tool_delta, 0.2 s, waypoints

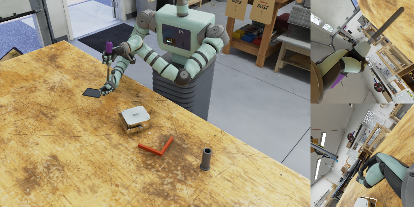R -249 878 1236, 54 -27 -80, -83 0 -56, 0, tips 15 33 90, 16 43 91, 6 36 59. L -239 659 1178, -26 9 -96, 96 9 -26, 0, tips 30 -55 85, 17 -30 59, 5 -29 59. Base. Camera 1026, 0 61 79, 100 0 0

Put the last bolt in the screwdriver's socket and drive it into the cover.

R500500500t500501500i500498499m500500500 L505504505501504497500t499494496i502491485m500491490 B500500500
